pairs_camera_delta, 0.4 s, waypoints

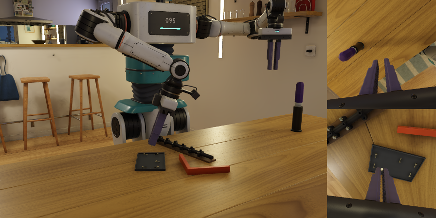R -37 107 1030, -33 91 24, 8 28 -96, 6. L 480 -184 1336, 0 98 20, -100 1 -2, 15. Base. Camera 379, 0 -98 -20

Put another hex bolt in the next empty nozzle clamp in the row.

R: position x=+40 y=-16 z=+26 rotation rx=+4.9 ry=+0.7 rz=-25.0 grip=-6 | L: position x=+0 y=+0 z=+0 | base forward=+0 left=+0 turn_left=+0.0
